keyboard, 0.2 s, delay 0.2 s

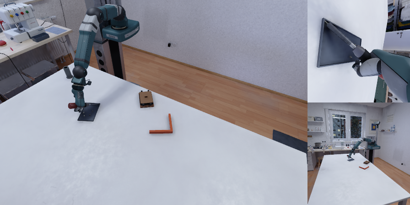R -464 749 662, -58 80 -17, 51 20 -84, 0, tips 35 65 102, 20 39 66, 5 40 64. Base. Camera 780, 1 71 70, 100 -2 0

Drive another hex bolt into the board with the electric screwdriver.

> d6 r2 s6 i1 q3 j2
